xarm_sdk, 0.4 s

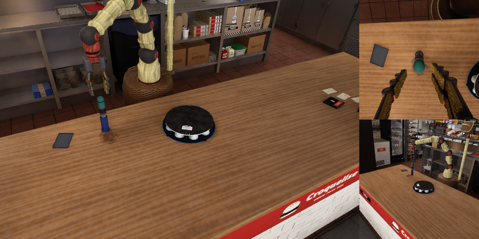R 461 -432 258, 2 0 -100, -2 100 0, 60. Base. Camera 1682 -622 988, -70 37 -61, 45 89 3
arm.set_servo_cartesian([460.5, -432.3, 257.8, -179.9, 1.0, -179.0])
arm.set_gripper_position(389)
base.move(0.0, 0.0, 0.0)

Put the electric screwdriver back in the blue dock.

arm.set_servo_cartesian([460.4, -431.5, 262.9, -180.0, 0.9, -179.0])
base.move(0.1, 0.0, 0.0)
